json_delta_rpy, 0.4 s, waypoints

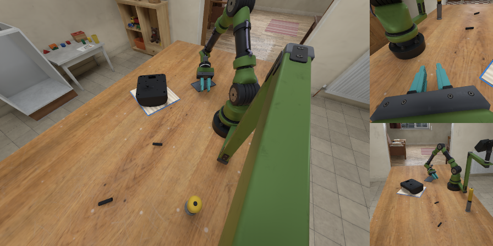R 195 -121 76, -43 76 -48, 85 52 6, 27. Camera 16 436 537, 29 -51 -81, -87 -49 0

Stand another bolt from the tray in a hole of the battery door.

{"arm": {"position": {"x": 40.9, "y": -136.5, "z": -29.0}, "rotation": {"roll": -0.6, "pitch": 3.7, "yaw": -14.4}, "grip": 0.24}}
